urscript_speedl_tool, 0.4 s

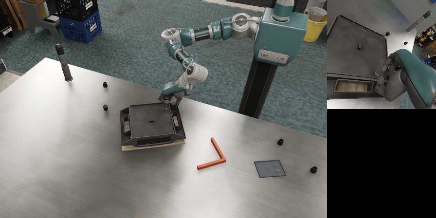R 35 894 915, -1 100 0, -97 -1 23, 4, tips 18 33 106, 18 61 107, 6 43 74, -10 40 66, -21 39 59. Base. Camera 1010, 0 71 70, 100 -1 0

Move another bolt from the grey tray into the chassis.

speedl(in_tool([0.052, -0.110, -0.007, 0.01, 0.00, -0.71]), a=5)
rq_move(245)
set_thumb([0.000, 0.000, 0.000])
set_index([0.000, 0.000, 0.000])
set_middle([0.000, 0.000, 0.000])
set_ring([0.000, 0.000, 0.000])
set_little([0.000, 0.000, 0.000])
set_base([0.000, 0.000, 0.000])
